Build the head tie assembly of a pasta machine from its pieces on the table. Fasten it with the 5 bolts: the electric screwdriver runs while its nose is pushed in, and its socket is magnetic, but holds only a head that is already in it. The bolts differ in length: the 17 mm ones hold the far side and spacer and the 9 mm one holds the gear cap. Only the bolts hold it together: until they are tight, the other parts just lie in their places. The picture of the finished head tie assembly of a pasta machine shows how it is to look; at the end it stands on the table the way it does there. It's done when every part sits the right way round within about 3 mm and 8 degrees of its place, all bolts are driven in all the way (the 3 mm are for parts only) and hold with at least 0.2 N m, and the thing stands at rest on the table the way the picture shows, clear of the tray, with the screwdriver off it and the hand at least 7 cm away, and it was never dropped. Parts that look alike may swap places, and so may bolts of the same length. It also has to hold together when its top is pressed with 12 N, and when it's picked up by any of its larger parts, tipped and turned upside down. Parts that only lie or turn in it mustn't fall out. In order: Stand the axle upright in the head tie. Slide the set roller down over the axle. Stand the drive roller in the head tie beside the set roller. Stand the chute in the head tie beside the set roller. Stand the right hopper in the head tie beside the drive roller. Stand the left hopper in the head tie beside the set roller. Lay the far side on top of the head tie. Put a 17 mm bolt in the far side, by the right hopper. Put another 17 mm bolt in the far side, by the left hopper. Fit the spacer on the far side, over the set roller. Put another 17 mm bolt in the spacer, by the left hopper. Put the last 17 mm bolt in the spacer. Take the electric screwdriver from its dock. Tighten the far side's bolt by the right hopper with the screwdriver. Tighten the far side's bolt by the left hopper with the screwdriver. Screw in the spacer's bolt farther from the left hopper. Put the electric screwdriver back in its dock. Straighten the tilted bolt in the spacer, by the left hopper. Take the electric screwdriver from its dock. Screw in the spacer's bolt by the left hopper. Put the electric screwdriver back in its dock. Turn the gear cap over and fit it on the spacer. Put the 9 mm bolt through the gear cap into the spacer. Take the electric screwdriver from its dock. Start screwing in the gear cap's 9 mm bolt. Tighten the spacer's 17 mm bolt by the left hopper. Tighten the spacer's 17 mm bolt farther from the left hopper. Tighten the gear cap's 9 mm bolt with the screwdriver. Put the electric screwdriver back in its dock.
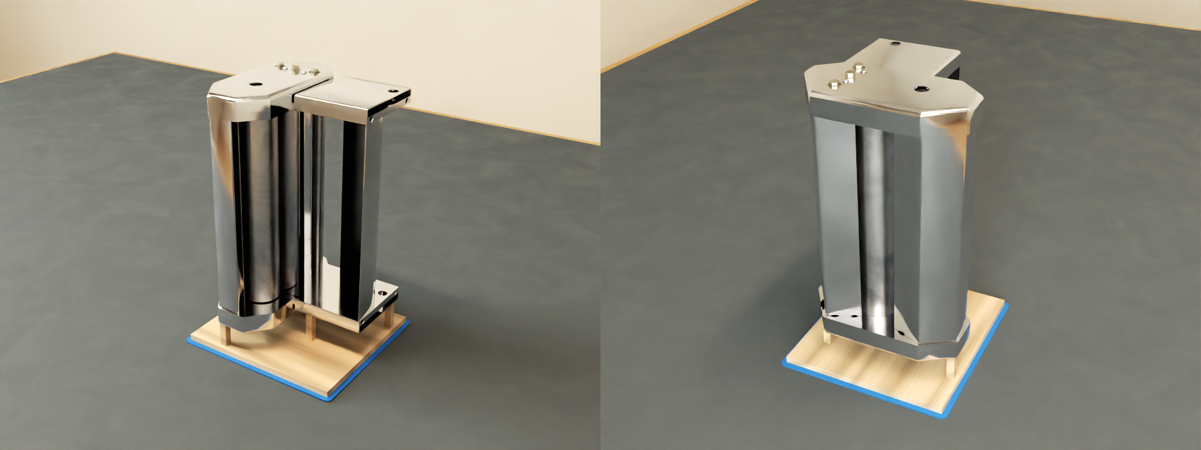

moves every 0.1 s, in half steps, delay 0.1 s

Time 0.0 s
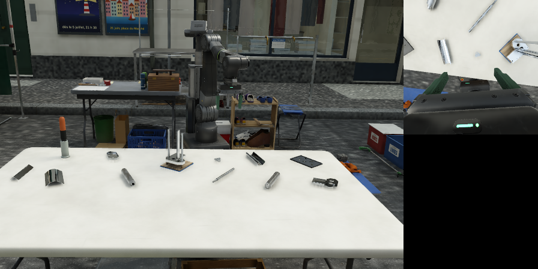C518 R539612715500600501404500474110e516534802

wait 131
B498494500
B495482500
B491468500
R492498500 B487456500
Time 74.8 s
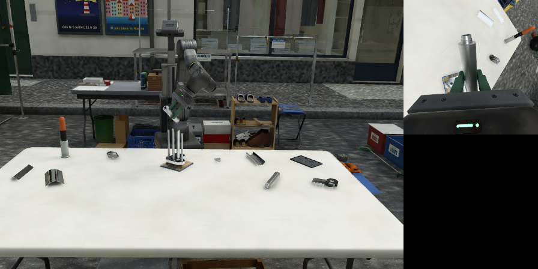C518 R466615685438578490434456561029e481541775

R540486530468514504500
R536492526466514502500
R531498522466514502500
R525502517466512500500
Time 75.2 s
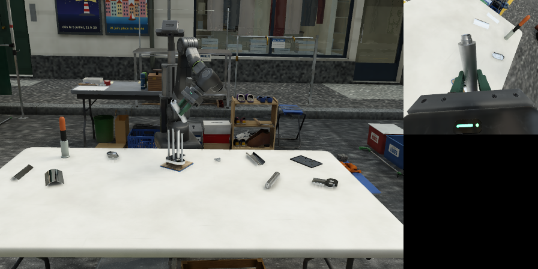C518 R475612691434572478443472577029e482539783

R517506513468510498500
R508510508470510498500
R498510500474508497500
R488510493480504497500
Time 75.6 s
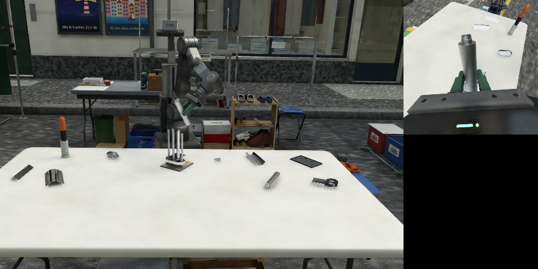C518 R478614693433566467449492586029e482538787

R475508489488502497500
R477506489494502498500
R488502495
hold
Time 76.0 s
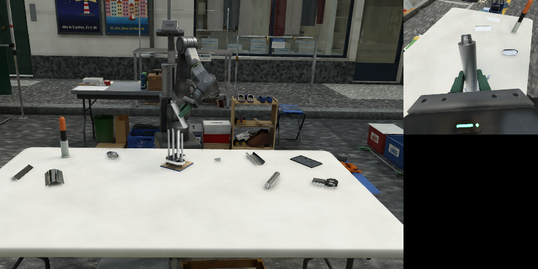C518 R474616691433564463451500587029e481538787

hold
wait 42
R496498502498500502500
R492498504494500504500
R486496507488500509500
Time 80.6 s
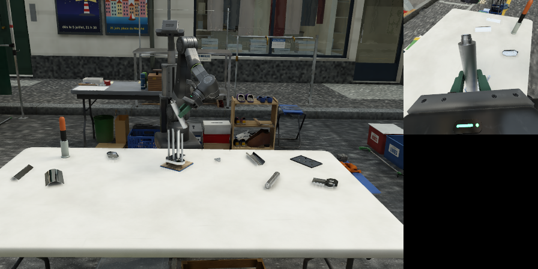C518 R474616691432563462451500587029e481538787

R483496511487502513500
R479496513485502515500
R475496513481502517500
R473496516479502517500
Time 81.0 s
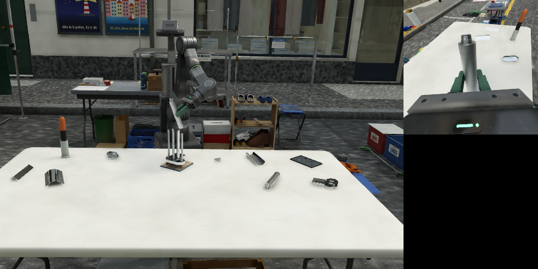C518 R469616693425550456452506587029e480537788

R473496516481502517500
R475496513483502515500
R478496509485502513500
R484496509489502511500
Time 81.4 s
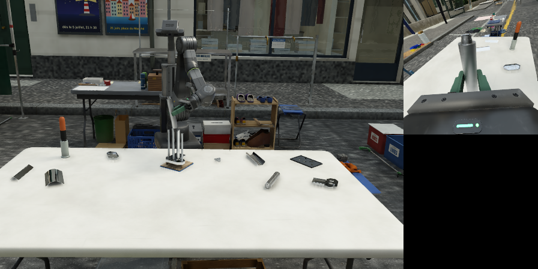C518 R464615695420536451452511587029e480537787

R490496509490502509500
R494496506
hold
hold
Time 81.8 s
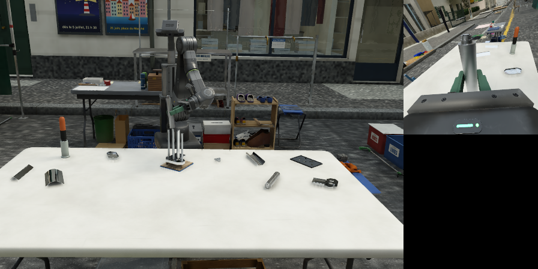C518 R462615696418529450452514587029e480538786

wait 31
R500500502
R500502502
R500502502
R500502500498500500500
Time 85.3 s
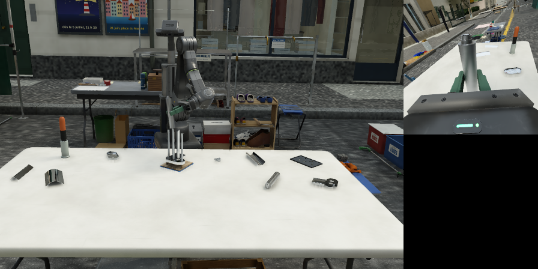C518 R462615696418530451452514587029e480538786

R500502500
R500502502
R500502502
R500502502
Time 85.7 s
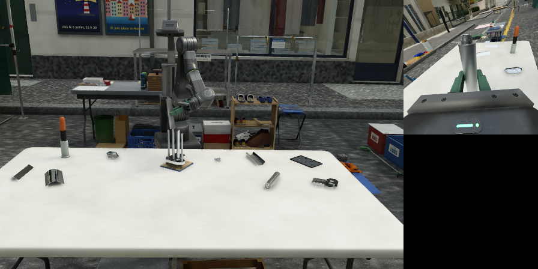C518 R462616696418529450452514587029e481538785

R498504502
hold
R500498500
R500498500
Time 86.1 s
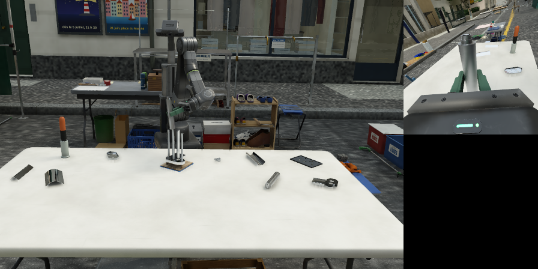C518 R462616696418529450452514587029e481538785

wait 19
R498500502
hold
R496500504
hold
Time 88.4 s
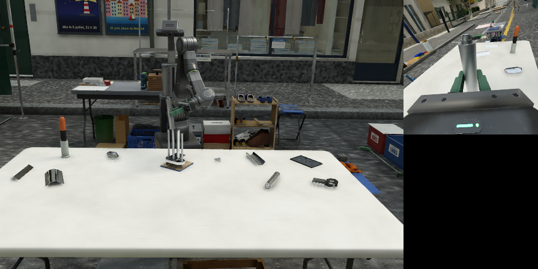C518 R462616697418529450452514587029e481538785

R496500502
hold
R500498502
R504500500
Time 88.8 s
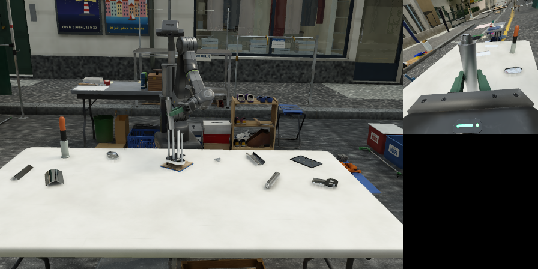C518 R462617697418529450452514587029e481538785

R506500498
R506500498
R504500498
R504500498
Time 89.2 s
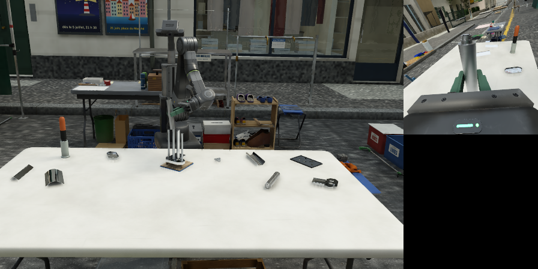C518 R463617696418529450452514587029e481538785

R504500498
R504500498
hold
R502500498
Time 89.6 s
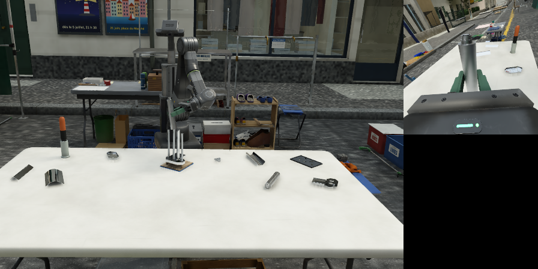C518 R464617696418529450452514587029e482538784

R504500498
R504500498
R504498498502500504500
R504496498504500508500
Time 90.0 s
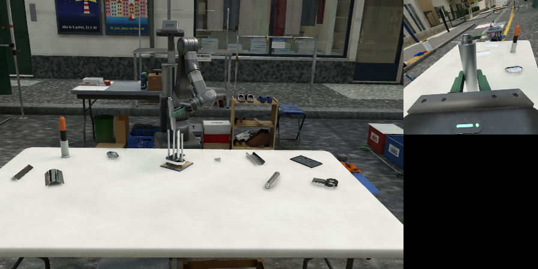C518 R464617695418529451452513587029e482538784

R506496496505500510500
R506498496505500512500
R504498498505500510500
R504500498505500510500
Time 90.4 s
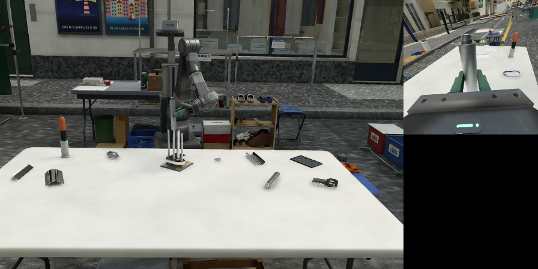C518 R466617694416525452452505587029e485540780

R502498500504500508500
R500500502502500506500
R496500502
R496500502500498502500
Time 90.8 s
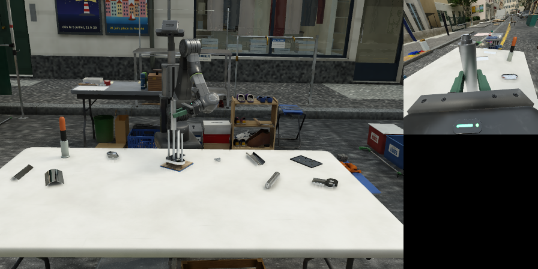C518 R466617694415522452451501587029e486540779

hold
R498498502500500500500
hold
hold
